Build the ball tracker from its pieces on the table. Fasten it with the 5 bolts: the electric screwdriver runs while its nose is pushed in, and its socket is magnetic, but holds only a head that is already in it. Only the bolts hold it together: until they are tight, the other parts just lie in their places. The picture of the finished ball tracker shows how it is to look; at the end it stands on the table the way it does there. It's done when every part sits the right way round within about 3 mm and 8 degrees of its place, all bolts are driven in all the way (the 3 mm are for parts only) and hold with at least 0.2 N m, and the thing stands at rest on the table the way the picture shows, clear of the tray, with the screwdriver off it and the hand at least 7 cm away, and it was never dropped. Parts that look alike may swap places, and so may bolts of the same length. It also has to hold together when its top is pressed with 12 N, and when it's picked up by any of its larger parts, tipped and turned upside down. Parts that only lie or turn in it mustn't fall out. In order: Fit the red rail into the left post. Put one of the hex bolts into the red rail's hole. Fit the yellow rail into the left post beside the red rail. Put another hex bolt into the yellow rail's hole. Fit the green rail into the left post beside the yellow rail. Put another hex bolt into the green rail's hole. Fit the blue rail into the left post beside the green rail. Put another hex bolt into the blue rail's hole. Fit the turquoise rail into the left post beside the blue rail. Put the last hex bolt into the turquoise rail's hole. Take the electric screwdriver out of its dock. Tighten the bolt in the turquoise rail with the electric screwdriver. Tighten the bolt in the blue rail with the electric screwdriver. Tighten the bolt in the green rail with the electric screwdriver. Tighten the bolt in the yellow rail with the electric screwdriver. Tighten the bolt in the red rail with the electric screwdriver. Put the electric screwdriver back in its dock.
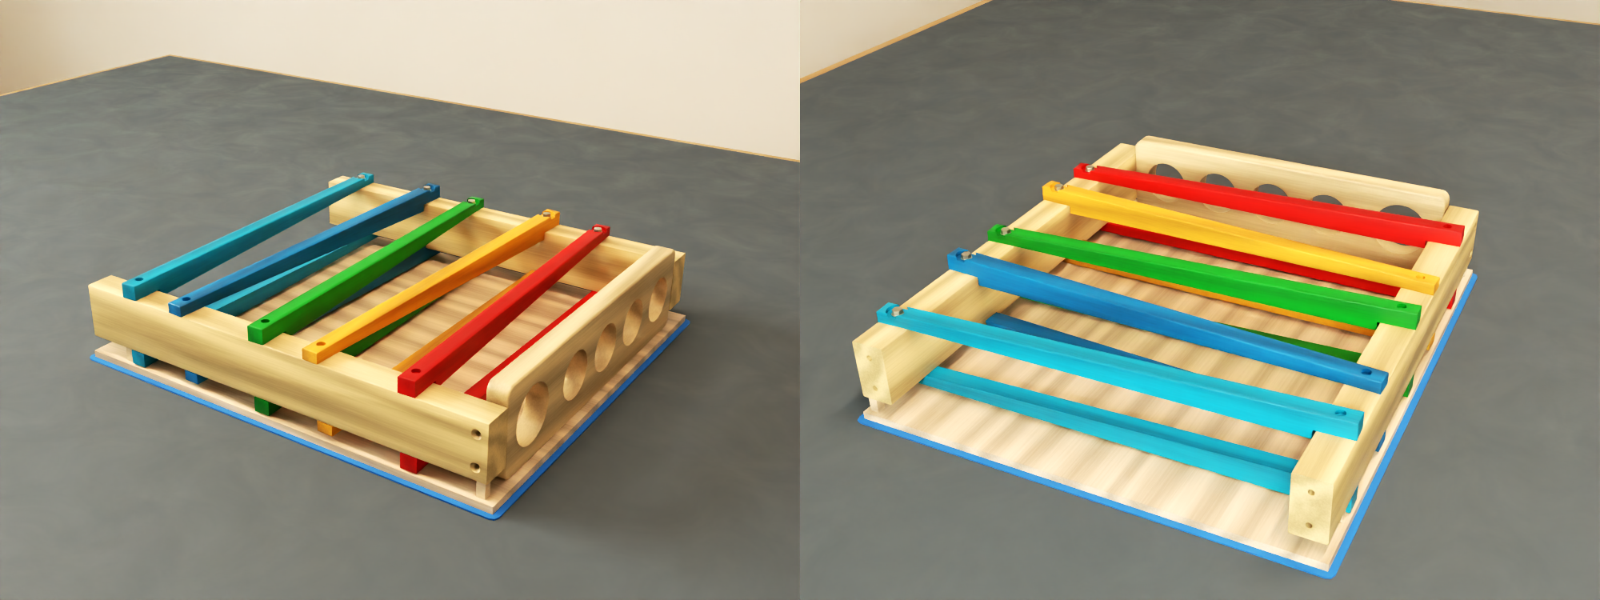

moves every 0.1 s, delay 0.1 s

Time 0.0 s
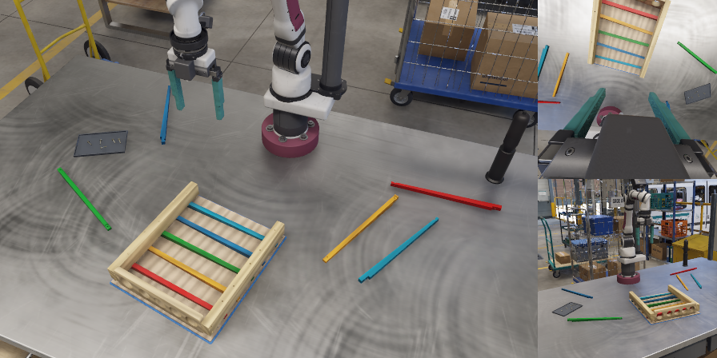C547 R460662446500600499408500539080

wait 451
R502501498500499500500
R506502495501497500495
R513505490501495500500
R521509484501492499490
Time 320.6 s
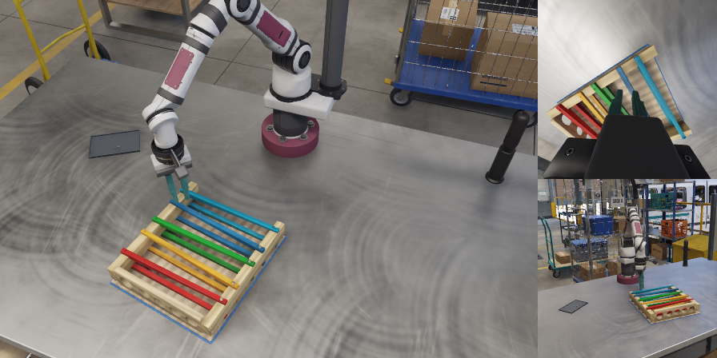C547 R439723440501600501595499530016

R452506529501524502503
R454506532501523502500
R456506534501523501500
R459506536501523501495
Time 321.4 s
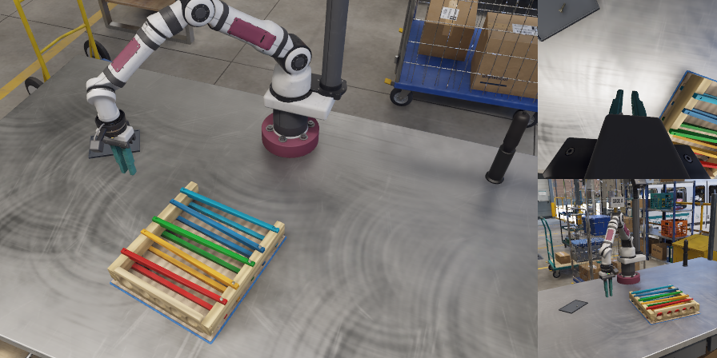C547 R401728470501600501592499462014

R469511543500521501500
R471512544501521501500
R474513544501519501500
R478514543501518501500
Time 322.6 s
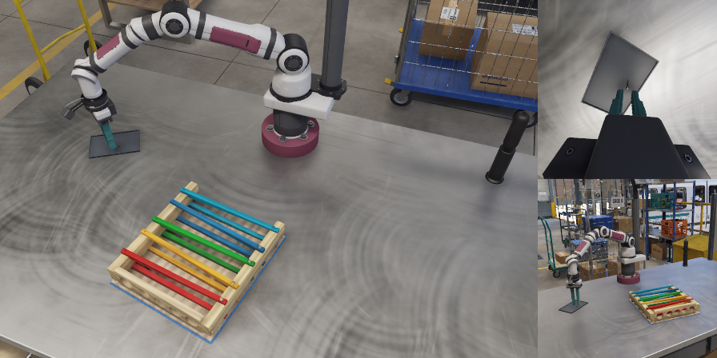C547 R379742510501600501553500415014

hold
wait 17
R500500500500500500503
R501502500500499500500
R501504500500497500496
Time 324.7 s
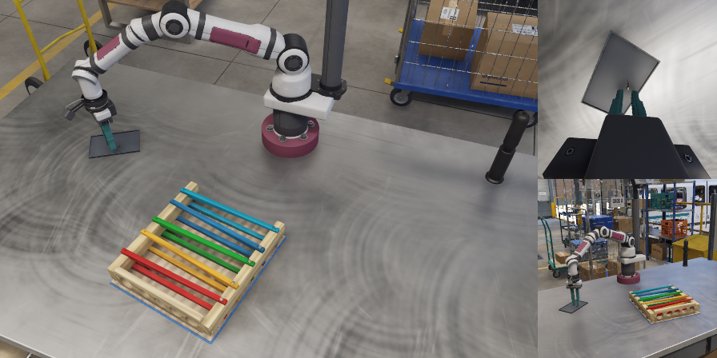C547 R379743510501600501554500416014

R502505500500496500500
R502506501499496500500
R501505501
R500503500
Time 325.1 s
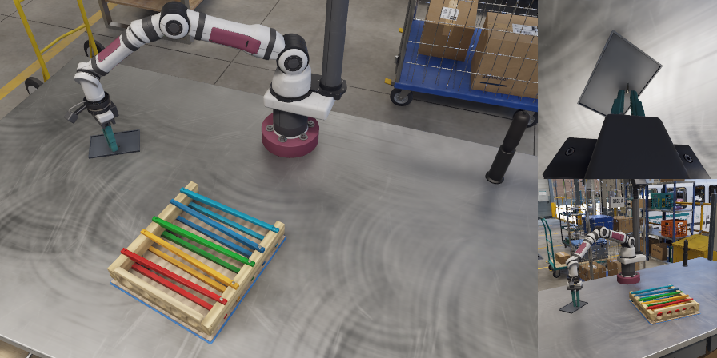C547 R380745511501600500558500419010

R500502499
hold
hold
R500500500500500500490
hold
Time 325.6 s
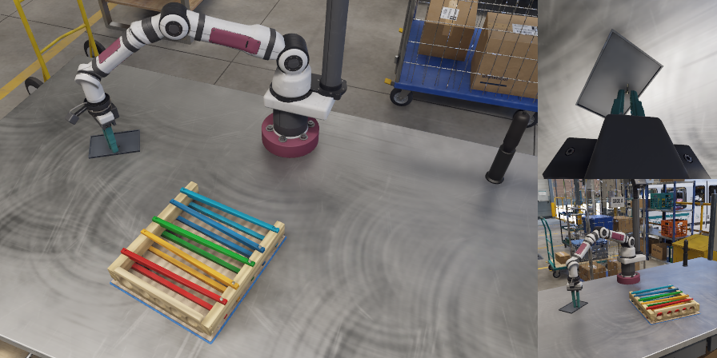C547 R380746510501600500558500419010

hold
hold
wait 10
R500499500
R500496500
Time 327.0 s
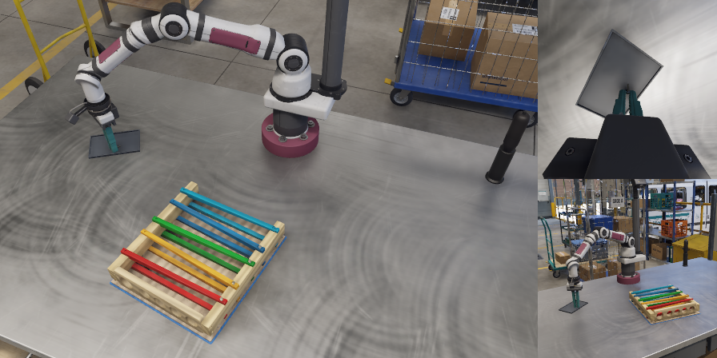C547 R380746510501600500558500419006

R502492495499498499500
R505489488497495497500
R509486479495491494500
R513483469492487491500
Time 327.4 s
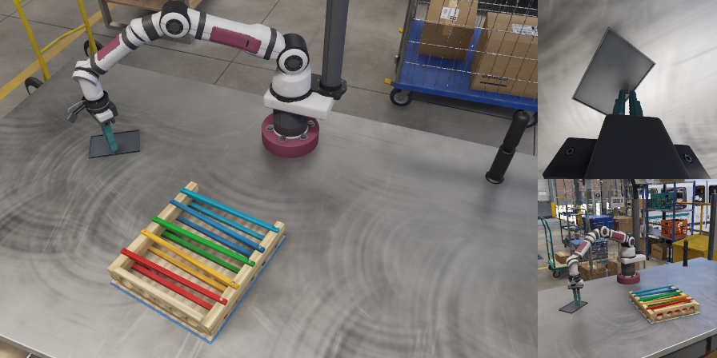C547 R381742507504600498563496422006

R517483460489483489500
R520485454487481487500
R523486452485481487500
R526485453484482488500
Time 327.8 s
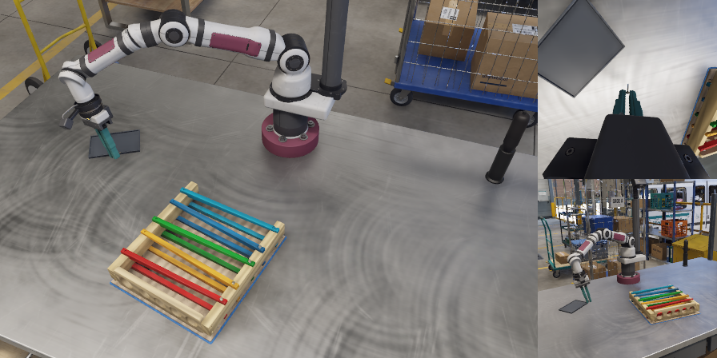C547 R388735489522596485578473443006

R528486454483482489500
R530488455482482489500
R533491455481483490500
R534493456480485490500
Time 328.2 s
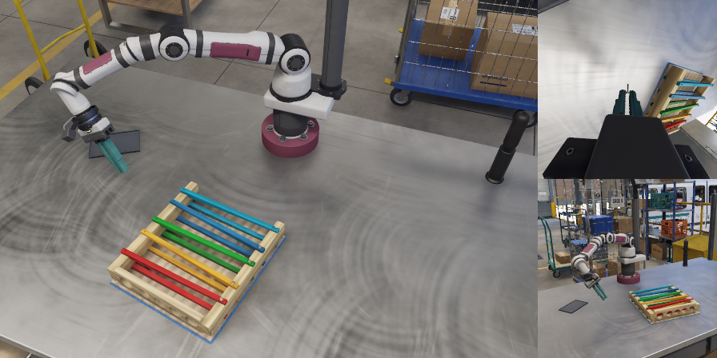C547 R400729468542586471583451475006

R536494459479486491500
R538493460479487492500
R540492462479489493500
R542492463478490494500
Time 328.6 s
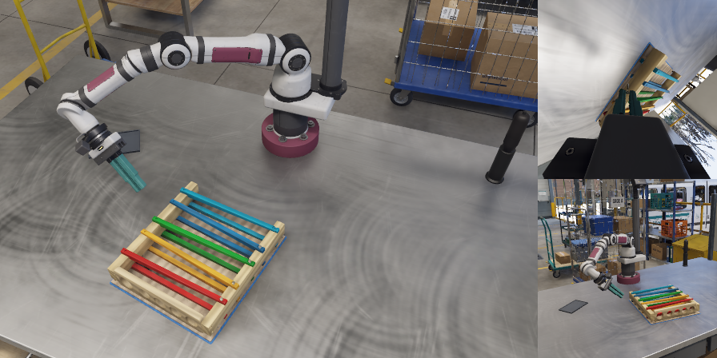C547 R416727450559569458579439509006

R544491467478492495500
R546490471478493496500
R548491473478495497500
R550493475478496498500
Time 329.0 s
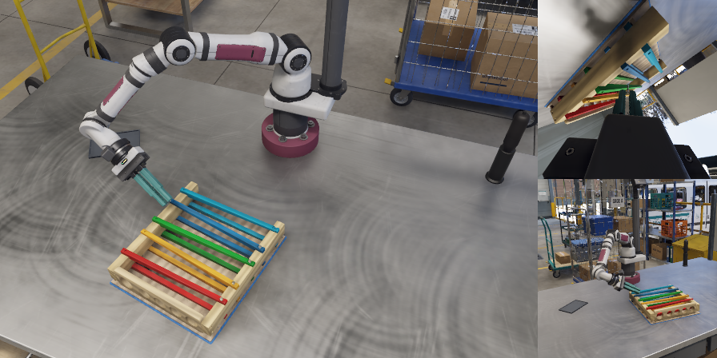C547 R436723435567550446573443538006

R551494478479498499500
R551494481480499500500
R551496485481501502500
R552497487481502504500
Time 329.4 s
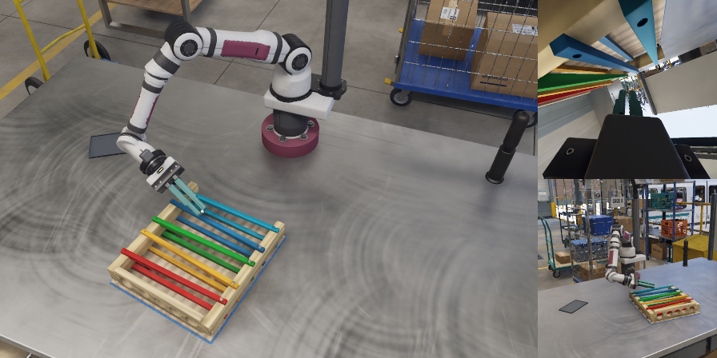C547 R458720425568531434572458555006

R553498490482503505500
R553500493484505506500
R550502496486505508500
R545504499488505509500
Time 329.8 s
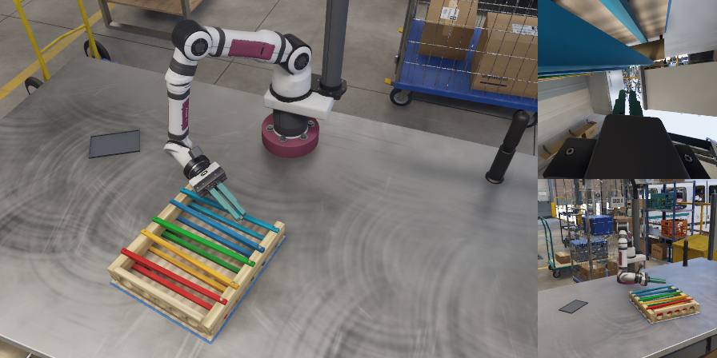C547 R481719421561519423579480558006

R537507501491505508500
R528509501494504506500
R519510501496502504500
R511510502498501502500
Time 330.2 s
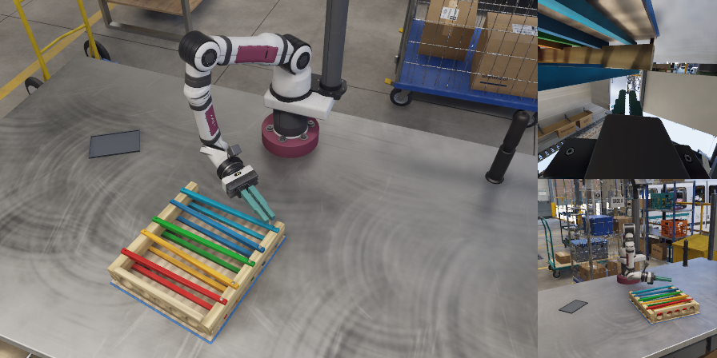C547 R496722420553516417584496554006

R505508501499500501500
R501506500
hold
R500501501
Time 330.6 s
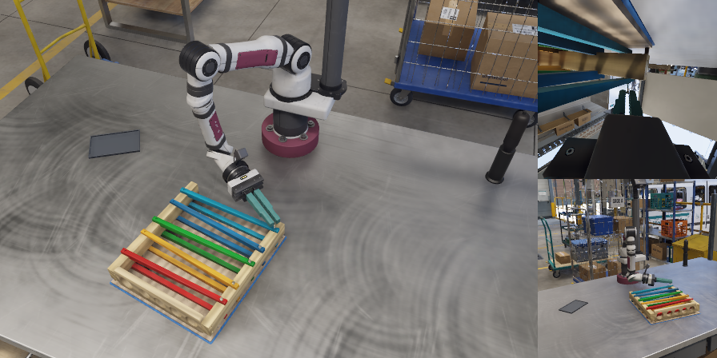C547 R497725421553515417585498553006

hold
R500500500
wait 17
R500501500
hold
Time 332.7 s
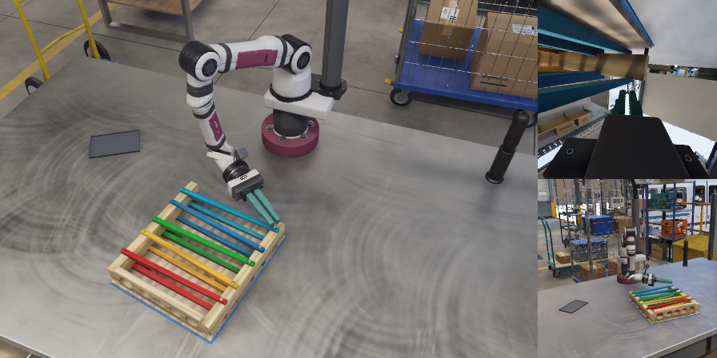C547 R497725421553515417585498553006

R500502500
R500502501
R500502501
hold
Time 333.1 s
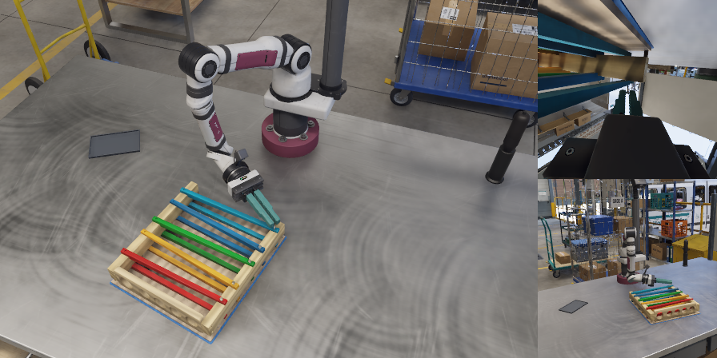C547 R497726421553515416585498553006

R500502500
hold
R501501500
R501502501
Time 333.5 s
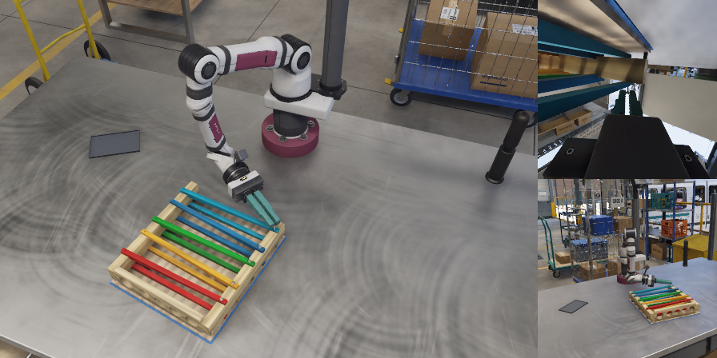C547 R497727421553515417585498553006

R500503501
R500502500
R500501499
R500502500
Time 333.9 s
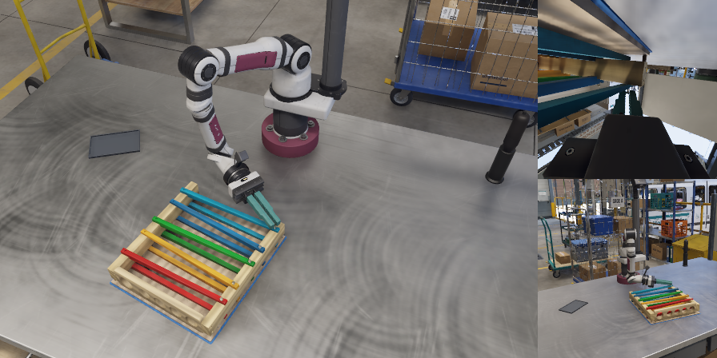C547 R498728421553515417585498553006

R500502500
R500502500
hold
R500501500
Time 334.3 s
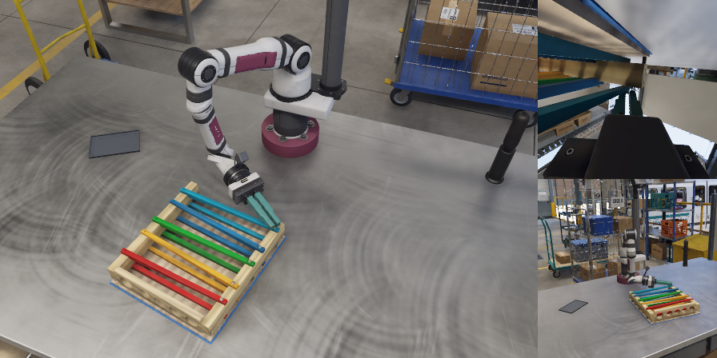C547 R498728421553515417585498553006

hold
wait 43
R500500500500500499514
R500500500500500499508
R500500500500500500500
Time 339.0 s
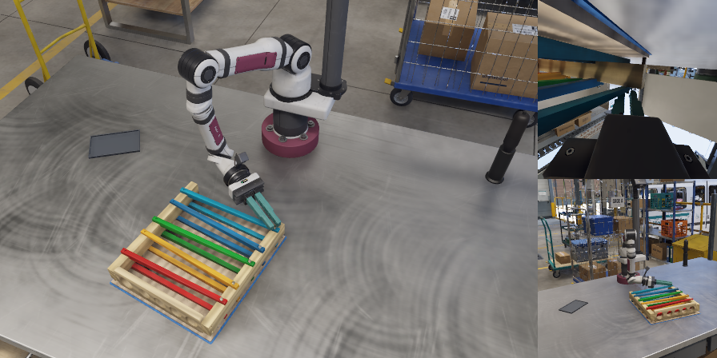C547 R498729421553515417585497553016

hold
hold
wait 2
R500498500
R500495500
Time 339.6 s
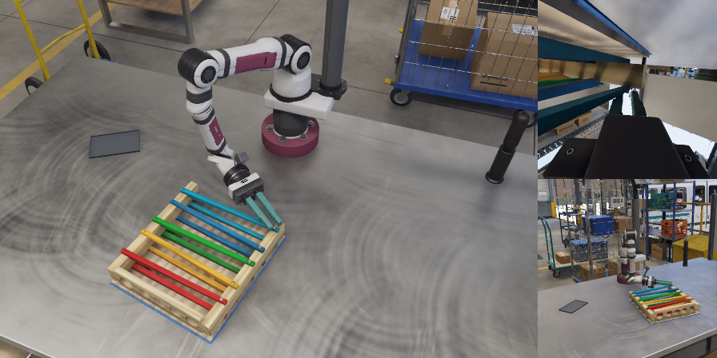C547 R498729421553515417585498553014

R503491500500498501504
R506488499499496501503
R512486496498490502500
R519485494498484504503
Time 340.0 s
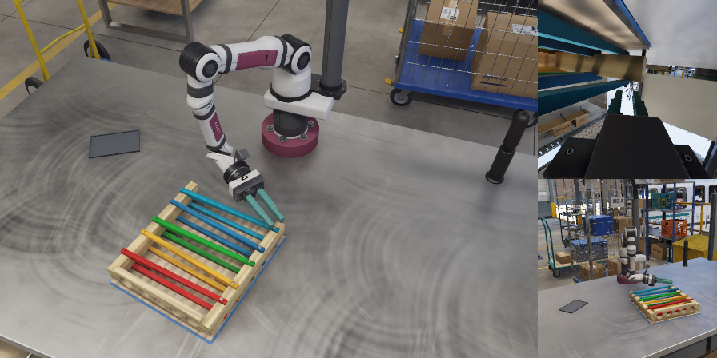C547 R499725421555515418583499556018

R528486493497478506500
R534488491496472507507
R538490492496469508500
R540491494495469509503
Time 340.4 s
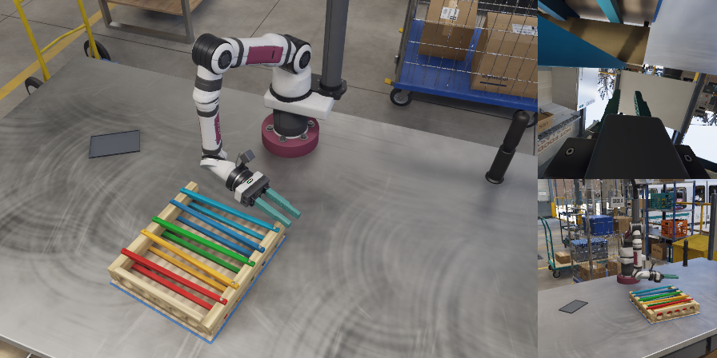C547 R510719417578518440560508579025

R541491495494469510500
R541491496493469510504
R541492499493470510500
R542493501492470510504
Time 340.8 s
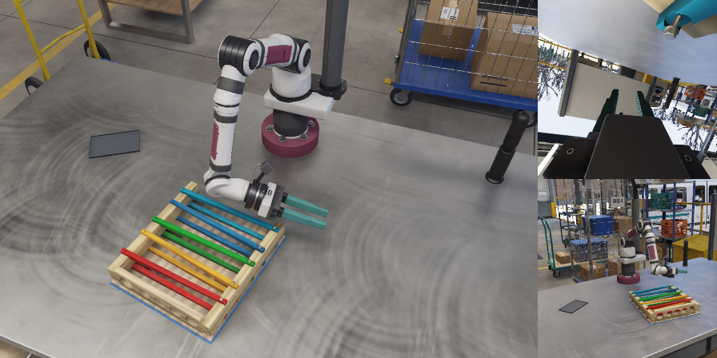C547 R528715415594528479515521597032

R543493504491470510500
R543493506490471510503
R543495508489471510500
R544496509489471509504
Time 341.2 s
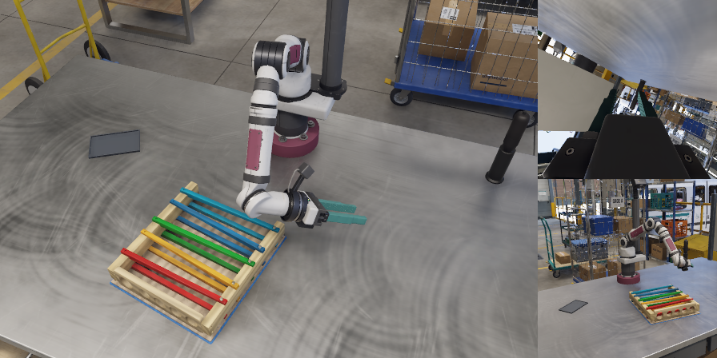C547 R547712416588544518467531589039

R545495512488472509500
R545495514486472508504
R544494516485472507500
R544494517485473507504
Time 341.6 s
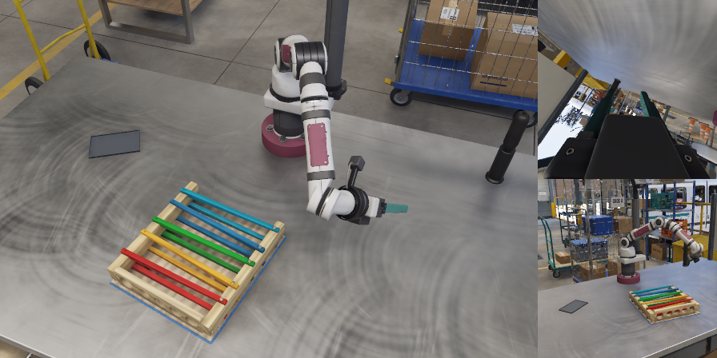C547 R567710421566562543428537558047

R544494519484473506500
R543494521482473505503
R541494523481474504500
R540494526481474503500
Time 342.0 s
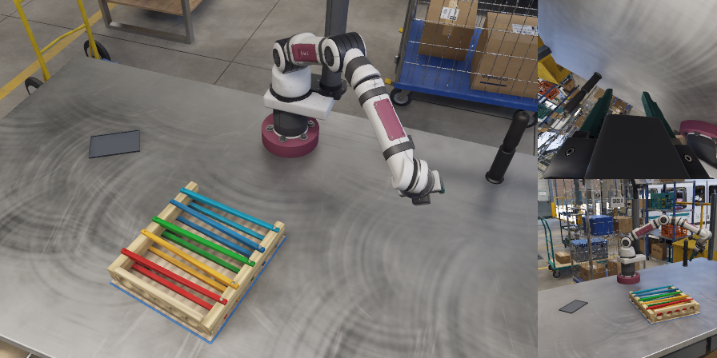C547 R586708429538579548408537513054

R540494530481474501500
R539494533481475499500
R538496535481475498500
R538497536480475497505
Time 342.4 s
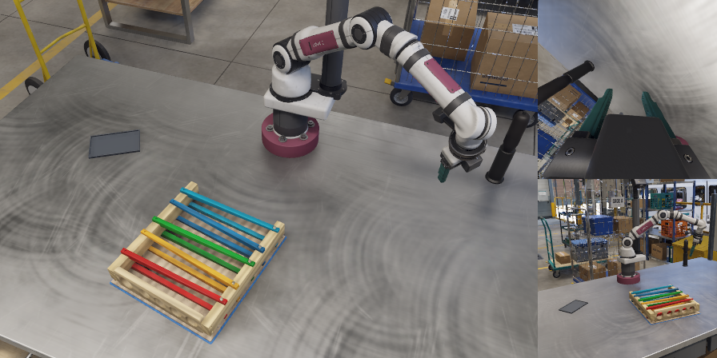C547 R604705441519592533411530466054

R536497538480476495500
R534497539482477494500
R530498538483478493497
R528498537484479492500
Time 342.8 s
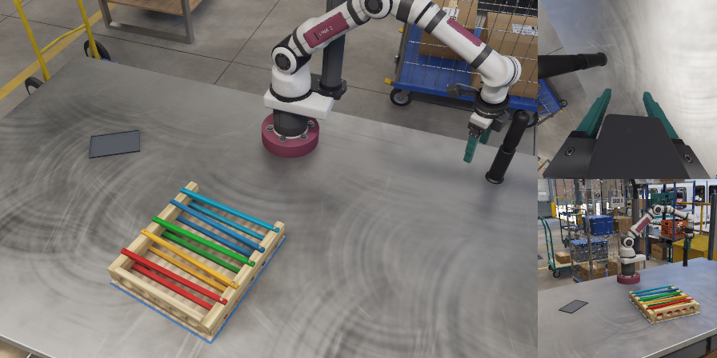C547 R620704457515598510433518428059

R525500534486482492500
R522501530488484492500
R518502523491488494500
R515502515495492495500
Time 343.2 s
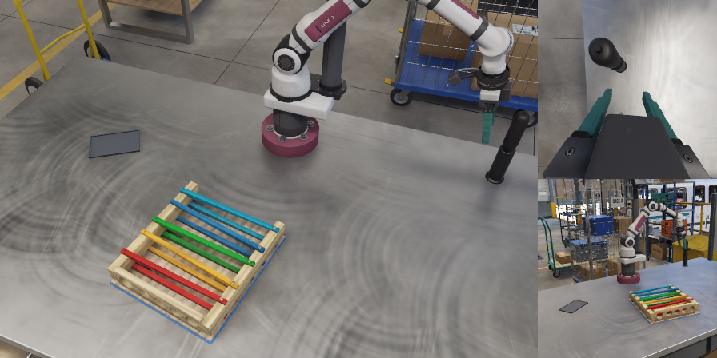C547 R632704472525596493459505409056

R511503508498495497500
R507502503499498499500
R503501500
R501501499
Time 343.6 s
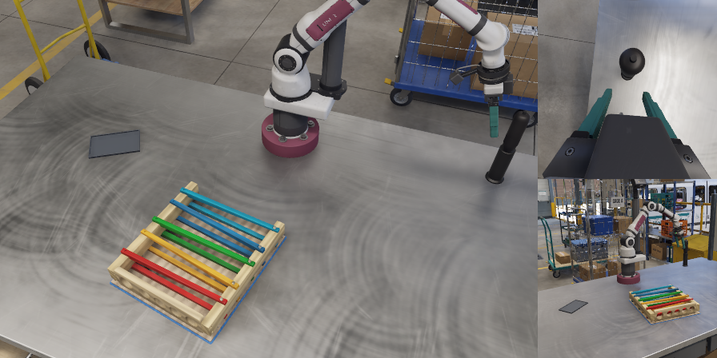C547 R637705477530595490467501406056

hold
hold
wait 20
R500500500500500500503
R501500499
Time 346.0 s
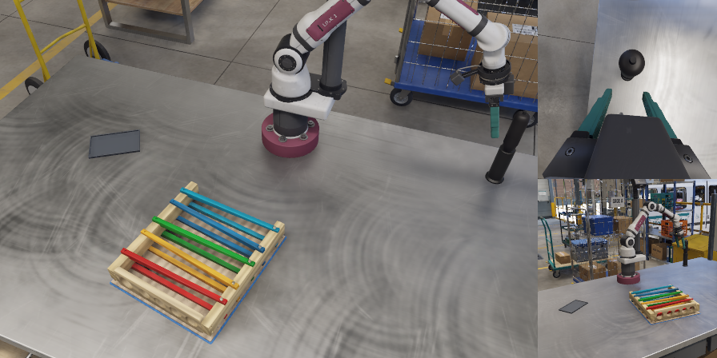C547 R637706476530595490466501406056

R504502498500499500496
R509504496
R513506495500500500490
R516507495
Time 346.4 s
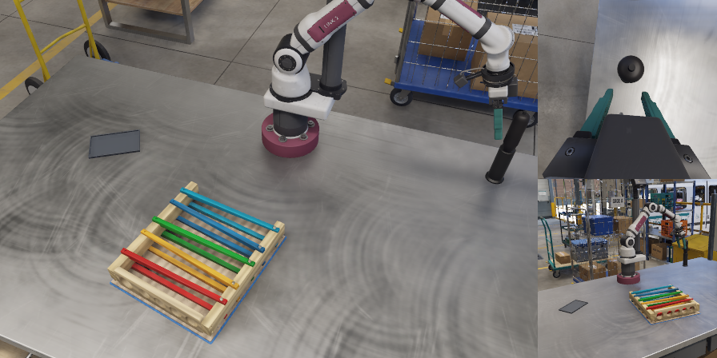C547 R640707475530595491467501406049

R517507495500500500496
R516507495
R515505495
R512503496
